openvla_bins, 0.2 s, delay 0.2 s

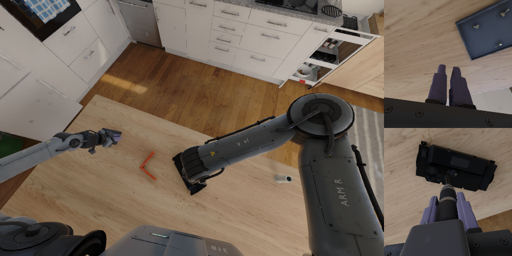R 9 216 616, -3 37 93, -83 -53 19, 30. L -481 63 834, 20 2 98, -66 -73 15, 11. Base. Head 10 68. Camera 866, 0 -38 -93

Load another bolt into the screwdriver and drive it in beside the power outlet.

128 128 128 128 128 128 3 101 116 136 118 112 78 30 128 128 128 128 128
